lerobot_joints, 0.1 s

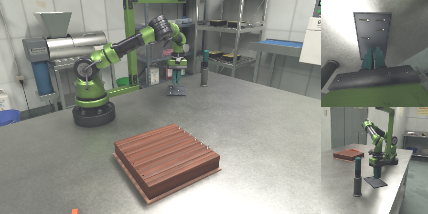R joints -54 63 67 85 -82 87 -48, -32 481 48, -3 -5 -100, -50 -86 6, 11. Camera 847 -312 432, -72 56 -41, 62 78 -2
{"j1.pos": -54.3, "j2.pos": 63.0, "j3.pos": 67.0, "j4.pos": 84.9, "j5.pos": -81.5, "j6.pos": 87.1, "j7.pos": -47.7, "grip.pos": 12}

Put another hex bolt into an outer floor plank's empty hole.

{"j1.pos": -53.3, "j2.pos": 62.3, "j3.pos": 67.0, "j4.pos": 87.0, "j5.pos": -82.5, "j6.pos": 86.6, "j7.pos": -67.0, "grip.pos": 12}
